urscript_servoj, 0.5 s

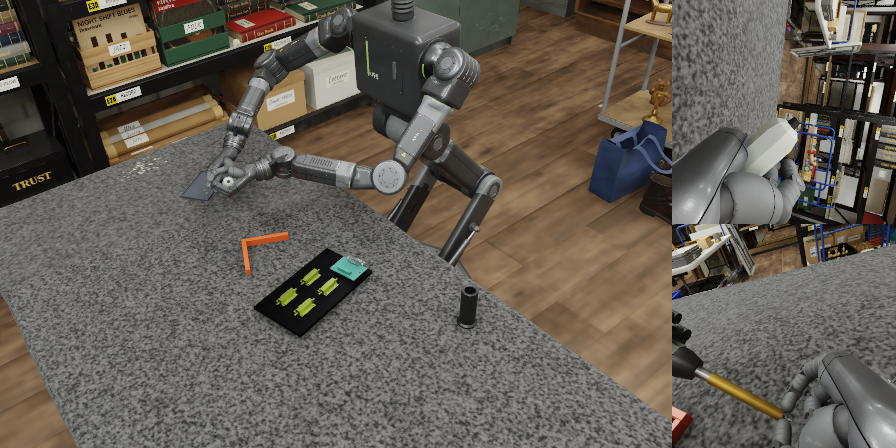R joints 41 51 -59 97 40 -28 89, 548 -176 70, 20 73 -65, 95 -32 -7, 1, tips 18 36 106, 19 59 108, 6 45 63, -10 43 56, -22 42 51. L joints 42 -1 -56 73 131 43 35, 638 -93 217, 71 -57 42, -69 -42 59, 0, tips 34 -65 102, 20 -41 64, 5 -39 65, -9 -35 61, -22 -33 58. Torso joints 295. Base. Camera 1222 1295 1155, -46 -64 -61, -78 62 -5
servoj([0.7093, 0.8961, -1.0307, 1.6909, 0.6913, -0.4843, 1.5558]) # right
rq_move(253) # right
set_thumb([0.018, 0.036, 0.106]) # right
set_index([0.019, 0.059, 0.108]) # right
set_middle([0.006, 0.045, 0.063]) # right
set_ring([-0.010, 0.043, 0.056]) # right
set_little([-0.022, 0.042, 0.051]) # right
servoj([0.7246, -0.0104, -0.9814, 1.2773, 2.2779, 0.7466, 0.6185]) # left
rq_move(255) # left
set_thumb([0.034, -0.065, 0.102]) # left
set_index([0.020, -0.041, 0.064]) # left
set_middle([0.005, -0.039, 0.065]) # left
set_ring([-0.009, -0.035, 0.061]) # left
set_little([-0.022, -0.033, 0.058]) # left
set_torso([0.295])
set_base([0.000, 0.000, 0.0000])

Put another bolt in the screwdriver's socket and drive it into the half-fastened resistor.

servoj([0.7090, 0.8962, -1.0307, 1.6911, 0.6902, -0.4853, 1.5563]) # right
rq_move(255) # right
set_thumb([0.017, 0.035, 0.107]) # right
set_index([0.019, 0.058, 0.108]) # right
set_middle([0.006, 0.044, 0.070]) # right
set_ring([-0.010, 0.042, 0.061]) # right
set_little([-0.021, 0.040, 0.055]) # right
servoj([0.7390, 0.0401, -0.9643, 1.3375, 2.3533, 0.7731, 0.5275]) # left
set_index([0.021, -0.048, 0.057]) # left
set_middle([0.005, -0.047, 0.060]) # left
set_ring([-0.011, -0.043, 0.055]) # left
set_little([-0.022, -0.040, 0.050]) # left
set_base([0.000, 0.000, 0.0001])
